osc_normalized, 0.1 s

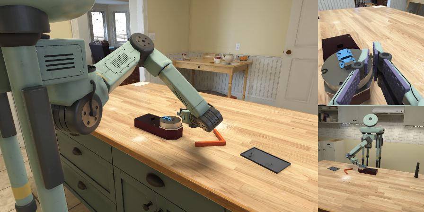R 755 61 867, 45 86 -24, 89 -46 0, 6. Base. Camera 0 -513 1222, 69 65 -32, 69 -73 -1

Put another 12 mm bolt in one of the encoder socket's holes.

[-0.005, 0.016, 0.017, -0.122, 0.079, -0.075, 1.00, 0.000, 0.000, 0.000]
